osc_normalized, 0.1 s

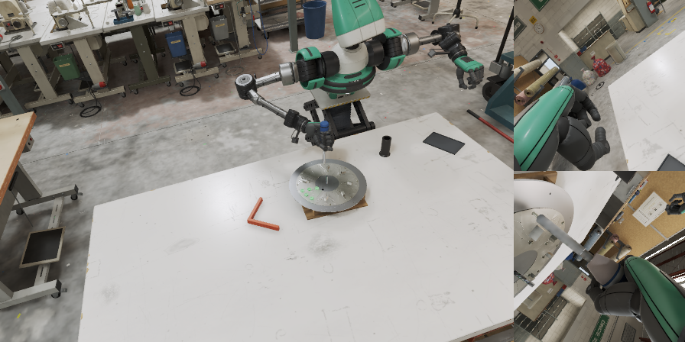R 544 -309 184, 99 -10 -8, 8 99 -13, 0, tips 35 64 102, 20 37 69, 6 36 69, -9 32 64, -22 30 62. L 530 297 270, 42 0 -91, -91 1 -42, 2, tips 17 -34 106, 18 -60 108, 7 -43 74, -10 -40 66, -21 -39 59. Base. Camera 1562 -770 1064, -75 12 -66, 26 96 -13

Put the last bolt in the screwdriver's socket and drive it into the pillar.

[0.004, 0.001, -0.006, 0.000, 0.000, 0.000, 1.00, 0.000, 0.000, 0.000, 0.000, 0.000, 0.000, 0.000, 0.000, 0.000, 0.000, 0.000, 0.000, 0.000, 0.000, 0.000, 0.000, 0.000, 0.000, 0.000, 0.000, 0.000, 0.95, 0.000, 0.000, 0.000, 0.000, 0.000, 0.000, 0.000, 0.000, 0.000, 0.000, 0.000, 0.000, 0.000, 0.000, 0.000, 0.000, 0.000, 0.000]
